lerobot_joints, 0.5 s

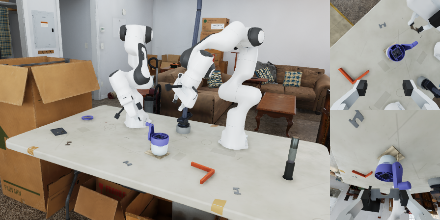R joints 5 -2 22 144 47 41 50, 456 -106 204, -10 47 -88, -88 -46 -14, 49. L joints 11 -20 13 144 36 45 -43, 467 129 329, 9 -41 -91, -71 -67 24, 62. Camera 1617 576 662, -87 -39 -28, -42 91 4
{"right_j1.pos": 4.5, "right_j2.pos": -2.4, "right_j3.pos": 22.4, "right_j4.pos": 144.1, "right_j5.pos": 46.9, "right_j6.pos": 40.5, "right_j7.pos": 50.2, "right_grip.pos": 62, "left_j1.pos": 11.1, "left_j2.pos": -20.1, "left_j3.pos": 13.1, "left_j4.pos": 144.3, "left_j5.pos": 35.6, "left_j6.pos": 45.4, "left_j7.pos": -43.3, "left_grip.pos": 77}

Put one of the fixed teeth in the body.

{"right_j1.pos": 7.3, "right_j2.pos": 2.6, "right_j3.pos": 24.5, "right_j4.pos": 133.0, "right_j5.pos": 58.4, "right_j6.pos": 45.6, "right_j7.pos": 62.9, "right_grip.pos": 50, "left_j1.pos": 23.9, "left_j2.pos": -13.2, "left_j3.pos": 7.1, "left_j4.pos": 145.0, "left_j5.pos": 63.4, "left_j6.pos": 33.9, "left_j7.pos": -89.8, "left_grip.pos": 77}
